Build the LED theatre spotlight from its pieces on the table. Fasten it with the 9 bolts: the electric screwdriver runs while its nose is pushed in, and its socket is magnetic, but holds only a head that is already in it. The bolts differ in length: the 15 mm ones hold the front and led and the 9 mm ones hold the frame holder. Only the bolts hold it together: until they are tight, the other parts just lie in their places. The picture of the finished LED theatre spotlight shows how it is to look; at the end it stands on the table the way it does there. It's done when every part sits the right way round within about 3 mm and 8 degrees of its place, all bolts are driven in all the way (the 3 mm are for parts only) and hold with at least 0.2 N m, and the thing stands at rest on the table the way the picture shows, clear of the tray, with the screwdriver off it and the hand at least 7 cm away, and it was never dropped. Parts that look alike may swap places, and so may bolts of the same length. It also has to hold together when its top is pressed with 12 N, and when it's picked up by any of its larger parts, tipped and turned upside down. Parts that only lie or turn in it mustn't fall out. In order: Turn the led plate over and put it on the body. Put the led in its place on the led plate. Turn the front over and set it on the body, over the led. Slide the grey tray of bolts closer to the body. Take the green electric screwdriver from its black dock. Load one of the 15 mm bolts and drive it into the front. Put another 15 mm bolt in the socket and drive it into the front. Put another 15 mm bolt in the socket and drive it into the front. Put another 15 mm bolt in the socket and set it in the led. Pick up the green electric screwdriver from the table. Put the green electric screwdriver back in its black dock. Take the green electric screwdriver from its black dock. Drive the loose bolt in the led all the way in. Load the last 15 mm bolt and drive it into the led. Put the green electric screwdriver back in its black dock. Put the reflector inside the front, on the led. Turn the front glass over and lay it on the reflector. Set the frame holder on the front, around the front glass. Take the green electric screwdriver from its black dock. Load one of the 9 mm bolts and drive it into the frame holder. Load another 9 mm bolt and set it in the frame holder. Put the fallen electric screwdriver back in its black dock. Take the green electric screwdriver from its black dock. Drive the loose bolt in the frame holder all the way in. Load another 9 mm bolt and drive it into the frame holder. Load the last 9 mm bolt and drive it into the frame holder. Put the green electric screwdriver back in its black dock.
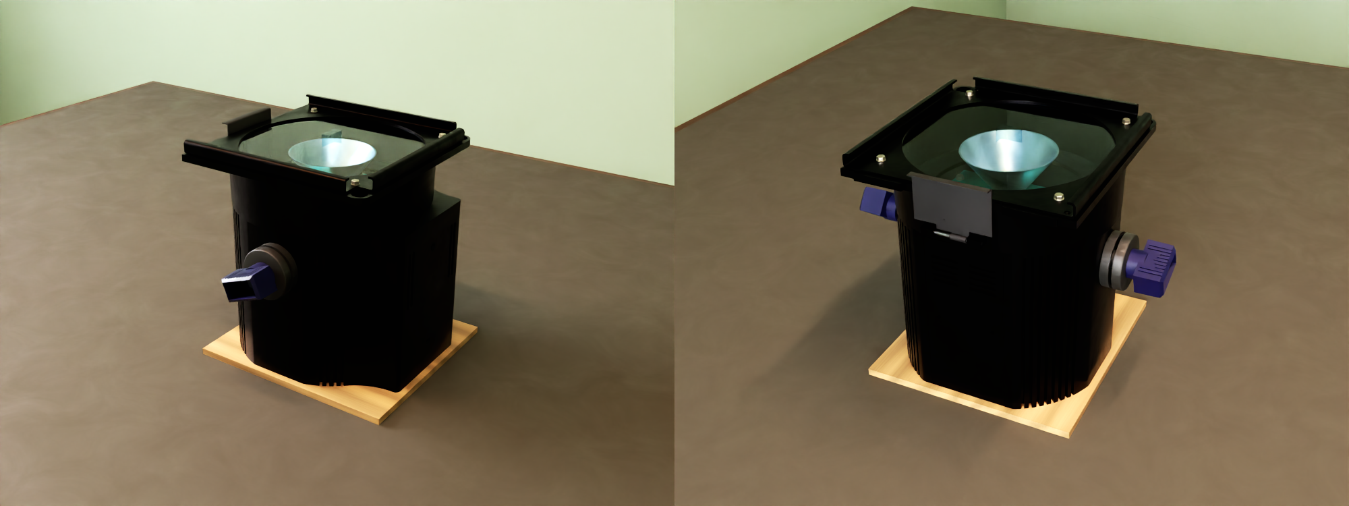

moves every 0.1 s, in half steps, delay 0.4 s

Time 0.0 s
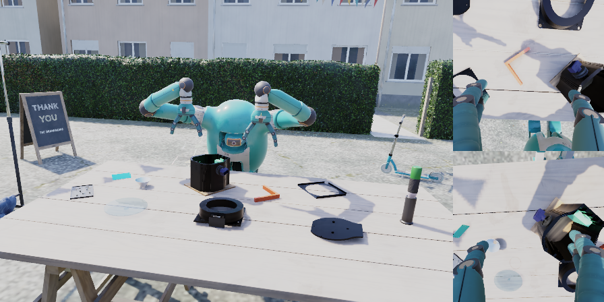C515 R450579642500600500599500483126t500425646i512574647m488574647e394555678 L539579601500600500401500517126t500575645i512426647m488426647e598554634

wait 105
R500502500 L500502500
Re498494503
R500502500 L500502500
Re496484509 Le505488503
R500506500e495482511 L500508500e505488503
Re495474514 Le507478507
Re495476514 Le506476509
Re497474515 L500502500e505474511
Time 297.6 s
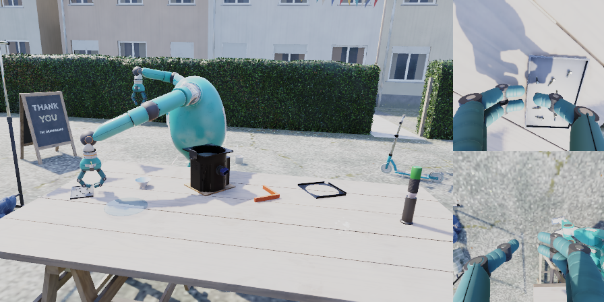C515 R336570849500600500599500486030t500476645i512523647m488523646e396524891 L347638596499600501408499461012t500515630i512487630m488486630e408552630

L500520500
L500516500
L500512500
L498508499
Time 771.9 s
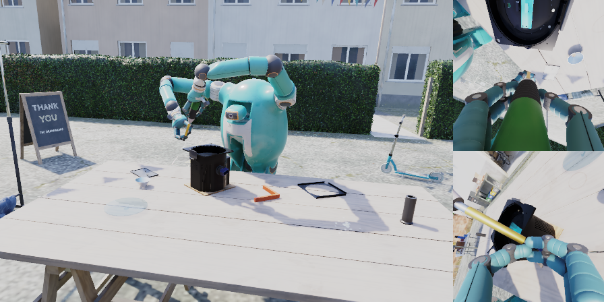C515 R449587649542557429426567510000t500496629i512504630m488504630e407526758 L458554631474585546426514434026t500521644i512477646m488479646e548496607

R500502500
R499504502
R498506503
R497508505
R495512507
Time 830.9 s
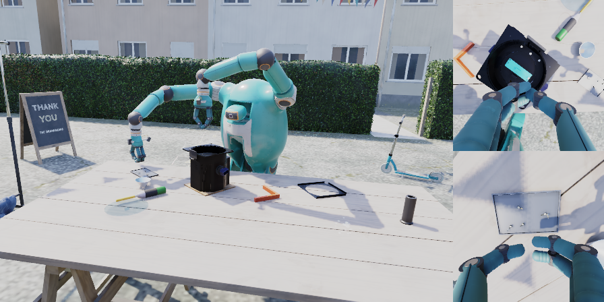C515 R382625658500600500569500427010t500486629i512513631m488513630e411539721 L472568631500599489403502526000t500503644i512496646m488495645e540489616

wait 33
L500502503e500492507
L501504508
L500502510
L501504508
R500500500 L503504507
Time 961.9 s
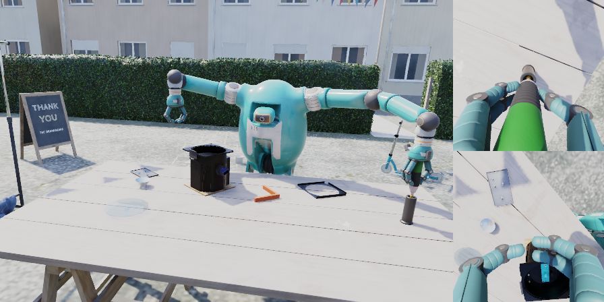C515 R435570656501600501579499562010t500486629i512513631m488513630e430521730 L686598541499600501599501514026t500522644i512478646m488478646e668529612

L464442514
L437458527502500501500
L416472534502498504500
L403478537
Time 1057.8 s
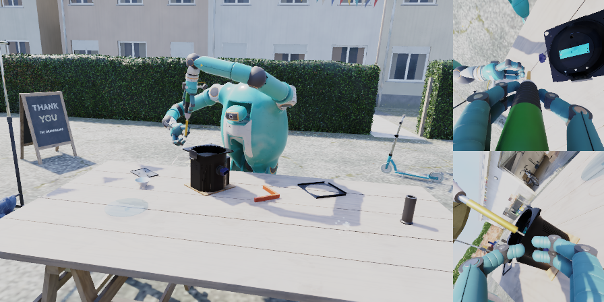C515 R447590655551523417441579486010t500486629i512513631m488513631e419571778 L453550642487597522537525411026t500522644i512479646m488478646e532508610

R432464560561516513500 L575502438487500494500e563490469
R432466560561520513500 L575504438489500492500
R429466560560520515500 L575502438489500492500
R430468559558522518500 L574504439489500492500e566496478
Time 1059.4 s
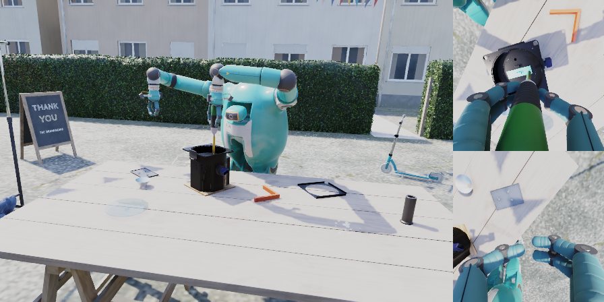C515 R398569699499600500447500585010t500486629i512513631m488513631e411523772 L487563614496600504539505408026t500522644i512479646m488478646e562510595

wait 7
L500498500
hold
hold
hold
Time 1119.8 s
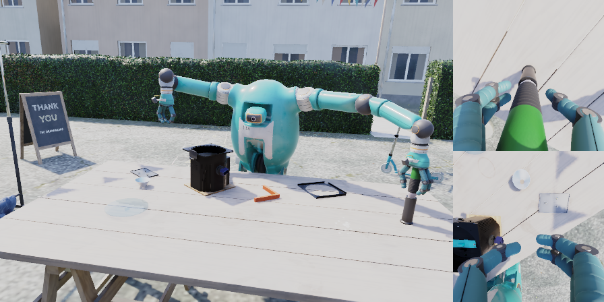C515 R424569653499600500427500568034t500474640i512525642m488525641e418523727 L685607542502600499461502592055t500537646i512464646m488464647e658535612

Rm500506499
hold
Rt500499500
hold
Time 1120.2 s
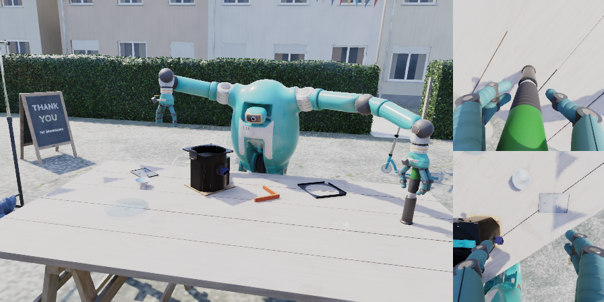C515 R424569653499600500427500568122t500430647i512568648m488569648e418523727 L685607542502600499461502592055t500537646i512464646m488464647e658535612

hold
hold
hold
hold
hold
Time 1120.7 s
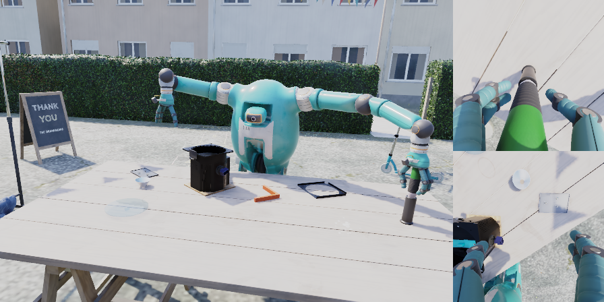C515 R424569653499600500427500568126t500425645i512574647m488574647e418523727 L685607542502600499461502592055t500537646i512464646m488464647e658535612

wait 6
R498502499t500506500i500494500m500494500 L500496500
R492514494494504498500t500512500i500488500m500488500 L500480500
R482536490489508495500t500511500i500488500m500489500 L500460500
R471560482483514493500t500510500i500489500m500489500 L499436502
R461576473478518490500t500507500i500489500m500489500 L500420503e503456507
R454582468475520487500t500505500i500489500m500489500 L499416502
R452584467473520486500t500505500i500489500m500489500 L493418503
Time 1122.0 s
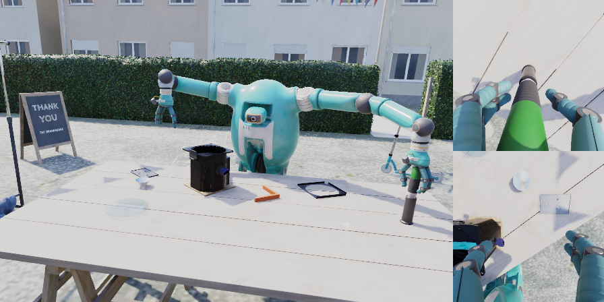C515 R423571652500600497428503569114t500434646i512565647m488565647e418523728 L685604542502600499461502592055t500537646i512464646m488464647e658534612

R454586465473520486500t500506500i500489500m500489500 L484426506500494500500
R454582468474520484500t500508500i500489500m500489500 L469440513500486500500
R457578470474518484500t500508500i500489500m500489500 L444466522502476501500
R461576473476516486500t500509500i500488500m500489500 L422486531502468501500
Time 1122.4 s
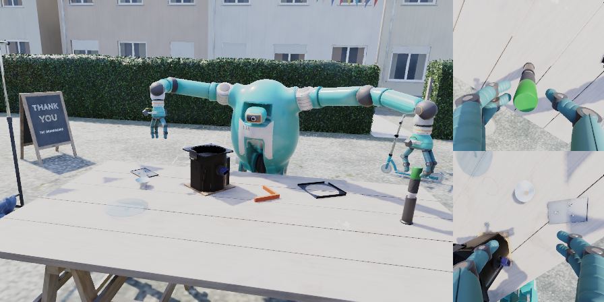C515 R414588646508598481439520577092t500442646i512552647m488552647e417527731 L685587542502600499461502592055t500537646i512464646m488464647e659525613

R459580471477518484500t500509500i500488500m500488500 L407490535499462502500
R456586469477518481500t500509500i500488500m500488500 L400488538499458502500
R461584473478516482500t500509500i500487500m500487500 L396490537500456503500
R470576477483512486500t500511499i500494499m500494499 L396492535500456503500
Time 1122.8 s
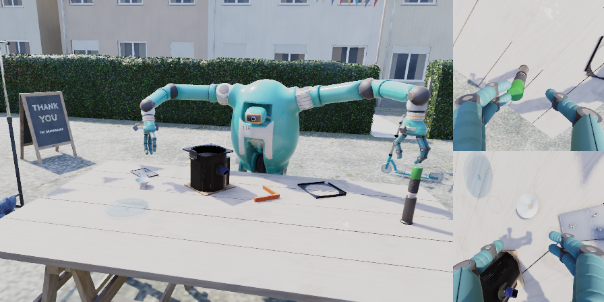C515 R405605639515591462453541579071t500451646i512539647m488539647e417537732 L675577546502600499449502586055t500537646i512464646m488464647e663517619

R483558486490506493500t500512499i500494499m500494499 L398492534500458503500
R495540497t500512500i500497500e506522487 L402492536502458504500
R500518500t500501500i500498500 L402494539502456504500
Rt500507498i500492498m500492498 L400492538502456501500
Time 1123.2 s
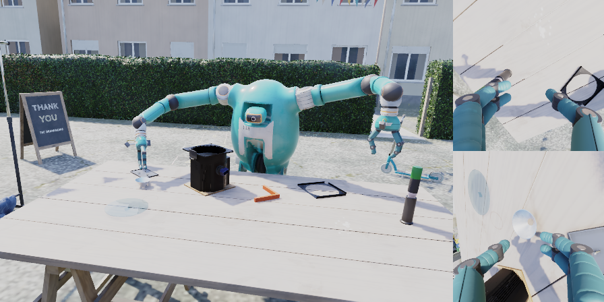C515 R396623632521581446470558575046t500462646i512525647m488525647e418552728 L654574554502600499425502566055t500537646i512464646m488464647e669513627

Rt500515495i500487496m500487496 L399494537502456501500e484492481
Rt500520493i500485495m500485495 L399492537500458503500
Rt500514495i500491497m500491497 L400490535500458503500
Rt500493504i500511503m500510503 L404492533502460501500
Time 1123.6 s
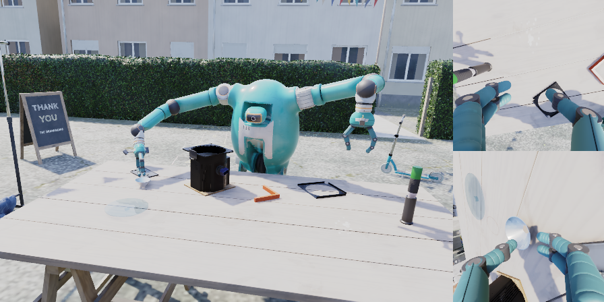C515 R395630631522579443472561574032t500472646i512521646m488521646e420559725 L632573562501600500408501539055t500537646i512464646m488464647e668512628

Rt500488506m500514505 L426494526502468501500
Ri500512504m500512504 L453498518502478501500
R500500500 L479500510
L493500503500496500500
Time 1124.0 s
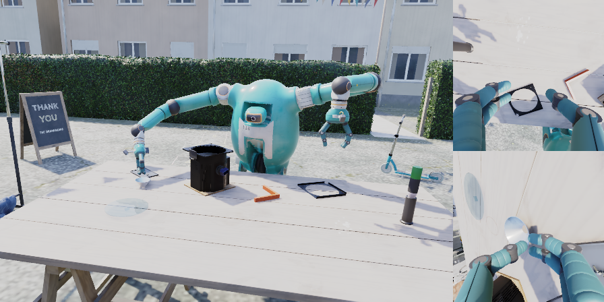C515 R395630631521579443472561574000t500490639i512507642m488507642e420559725 L610571570500600500400500509055t500537646i512464646m488464647e664511623

R500500500
hold
hold
hold
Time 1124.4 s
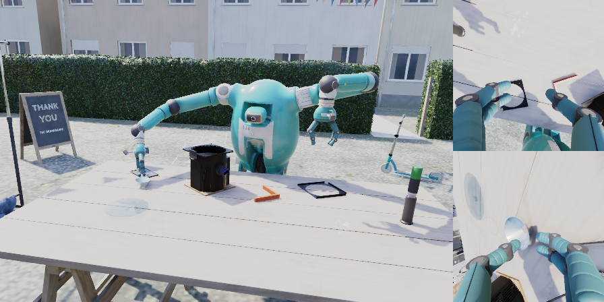C515 R395630631521579443472561574025t500478645i512521647m488521647e420559725 L601570573500600501400500495055t500537646i512464646m488464647e660510619

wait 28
R500506497
R500514493
R502520490
R506520487
R504518488
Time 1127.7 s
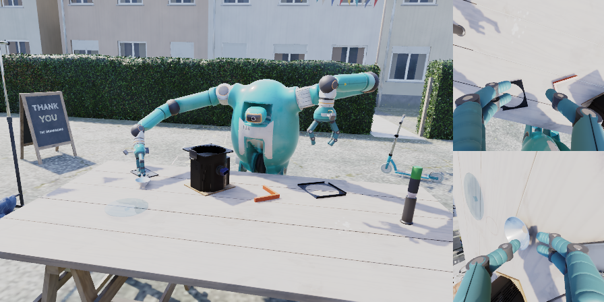C515 R395630631521579443472561574026t500478645i512521647m488521647e420559725 L601570573500600500400500495055t500537646i512464646m488464647e660510619

R502516490
R503510492
hold
hold
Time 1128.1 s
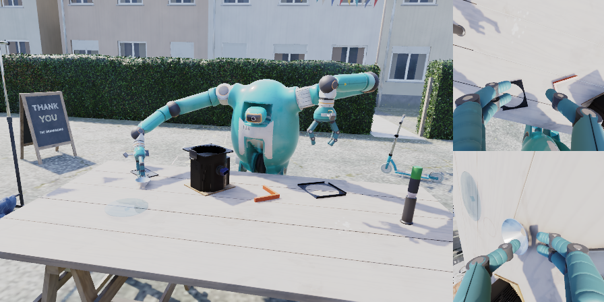C515 R396634629522579443472561574026t500478645i512521647m488521647e421562722 L601570573500600500400500495055t500537646i512464646m488464647e660510619

Rt500503500i500496500m500497500
Rt500505500i500495500m500495500
Rt500505500i500495500m500495500
Rt500502500i500498500m500498500
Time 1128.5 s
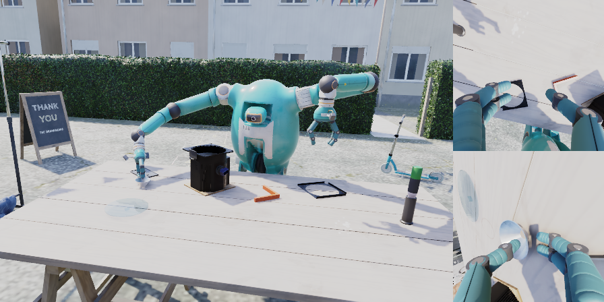C515 R396636628521579443472561574026t500478645i512521647m488521647e421563720 L601570573500600500400500495055t500537646i512464646m488464647e660510619

Rt500504499i500497499m500497499
Rt500507497i500494498m500494498
Rt500511496i500491497m500492497
Rm500493498
Rt500503499i500496499m500497499
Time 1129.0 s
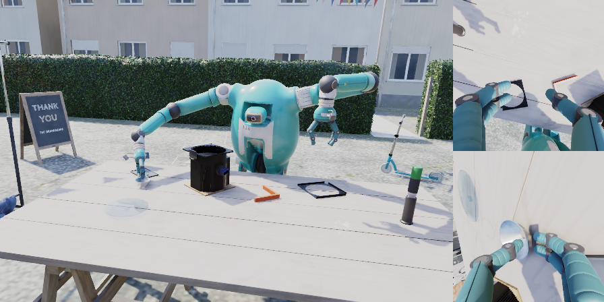C515 R396636628521579443472561574016t500483645i512516647m488516647e421563720 L601570573500600500400500495055t500537646i512464646m488464647e660510619

Rt500502500i500497500m500497500
Rt500503499
Rt500504499i500497499m500497499
Rt500504499i500496499m500496499
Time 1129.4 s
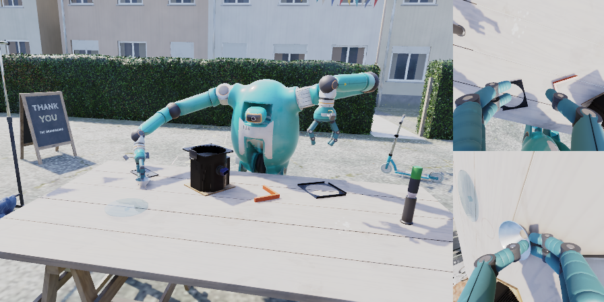C515 R396636628521579443472561574000t500493642i512508644m488509644e421563720 L601570573500600500400500495055t500537646i512464646m488464647e660510619

Rt500504499
hold
Rt500505498i500496499m500496499
hold
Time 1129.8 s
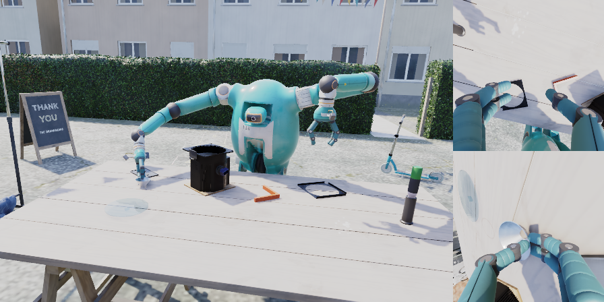C515 R396636628521579443472561574000t500493642i512507645m488508644e421563720 L601570573500600500400500495055t500537646i512464646m488464647e660510619

hold
Rt500505498i500495498m500495498
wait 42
R500496500
R500490500
R500470500502498501500t500506498
R498444499505492503500
R511424498507486507500
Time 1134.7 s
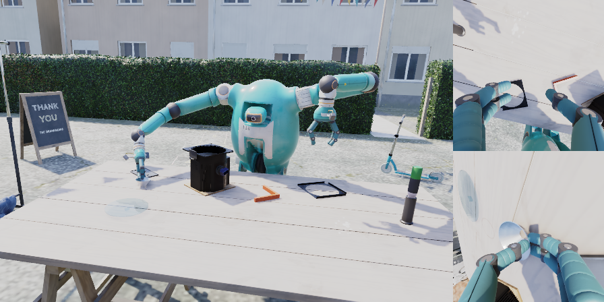C515 R396636628521579443472561574000t500493643i512507645m488508645e421563720 L601570573500600500400500495055t500537646i512464646m488464647e660510619

R530414499509482511500i500495498
R546410500509480511500
R554410499510480510500
R557412498510478510500t500506497
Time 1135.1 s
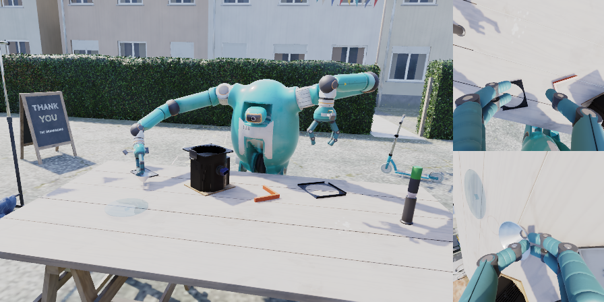C515 R396627628522581446468558574000t500494643i512507645m488508645e420559721 L601570573500600500400500495055t500537646i512464646m488464647e660510619

R558412497510478510500
R559412495510478510500e498452489
R557412496510478507500
R557414496510478507500
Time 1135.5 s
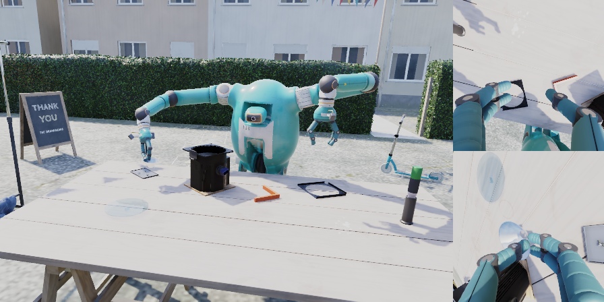C515 R407608628522587455452550572000t500494643i512507645m488508645e417546724 L601570573500600500400500495055t500537646i512464646m488464647e660510619

R559416495510478507500
R571426493510476507500
R582444494511476505500
R592464494511478505500
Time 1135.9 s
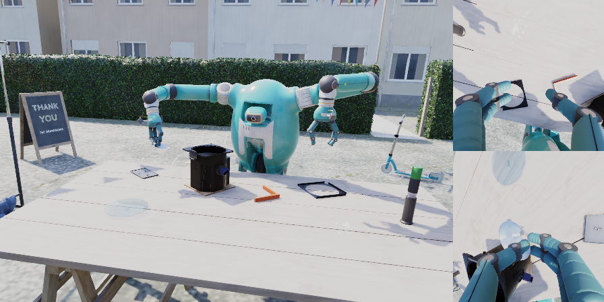C515 R419589627522591465437541566000t500494643i512507645m488508645e417536722 L601570573500600500400500495055t500537646i512464646m488464647e660510619

R598482495509478504500
R603492496509476504500
R607498497510476502500
R610500496510476502500e516498435
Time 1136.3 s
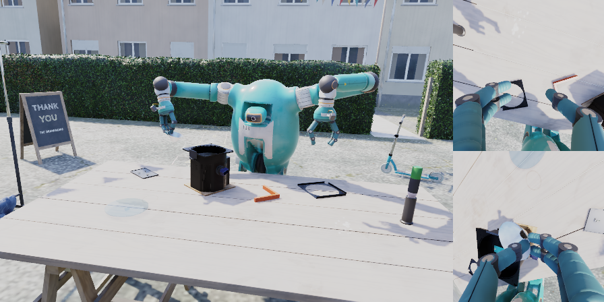C515 R436574626522595476425532557000t500494643i512507645m488508645e417531715 L601570573500600500400500495055t500537646i512464646m488464647e660510619

R607502497510478502500
R584516495508482503500
R554536496504488501500
R526552498503494500500
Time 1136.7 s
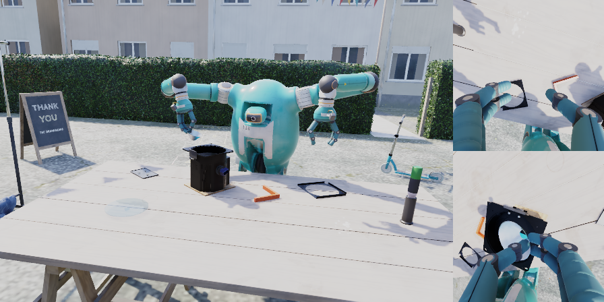C515 R458573626522597487415526545000t500494643i512507645m488508645e419532704 L601570573500600500400501495055t500537646i512464646m488464647e660510619

R507564500
R502558501
R499542502
R499522502
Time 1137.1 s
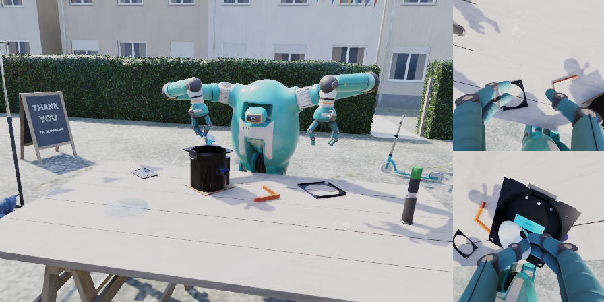C515 R474578625521598495409522536000t500494643i512507645m488508645e423533692 L601570573500600500400500495055t500537646i512464646m488464647e660510619

R500508500m500495499
hold
hold
hold
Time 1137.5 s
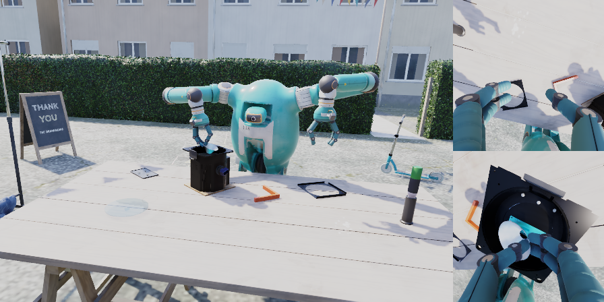C515 R475589625522598495409522536000t500494643i512507645m488508645e423539692 L601570573500600500400500495055t500537646i512464646m488464647e660510619

hold
Rm500494498
hold
Rt500507497
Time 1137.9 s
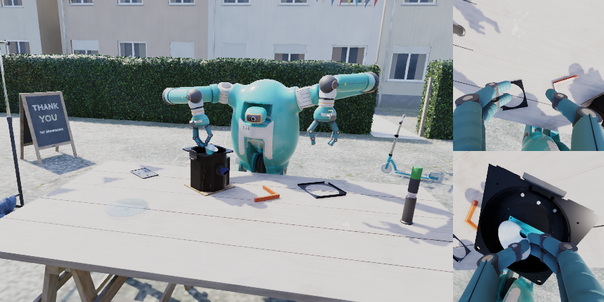C515 R475590625522598495409522536000t500494643i512507645m488508646e423540692 L601570573500600500400500495055t500537646i512464646m488464647e660510619

hold
Ri500494498
hold
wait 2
Rm500494497
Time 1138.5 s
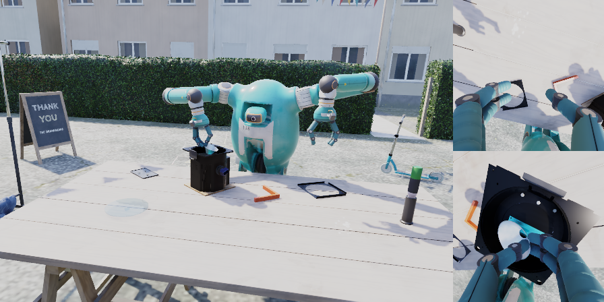C515 R475589625522598495409522536000t500494643i512507645m488507646e423539692 L601570573500600500400500495055t500537646i512464646m488464647e660510619

hold
hold
hold
hold
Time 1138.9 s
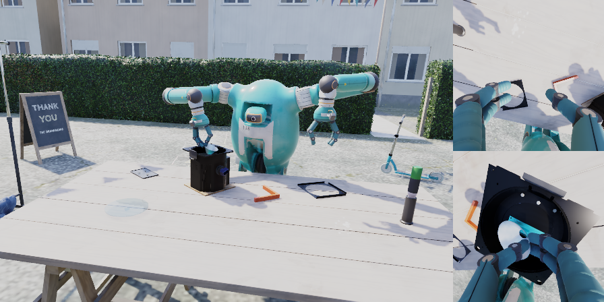C515 R475589625522598495409522536000t500494643i512506645m488507646e423539692 L601570573500600500400500495055t500537646i512464646m488464647e660510619

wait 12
Ri500495498
hold
hold
hold
R501502498503498500500
R505502496506498499500
R505504493
R502508497
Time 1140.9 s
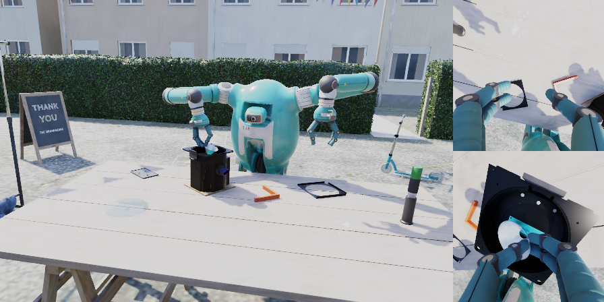C515 R475589625522598495409522536000t500494643i512507645m488507645e423539692 L601570573500600500400500495055t500537646i512464646m488464647e660510619

R500510500
R499508502
R499506502
R496504502
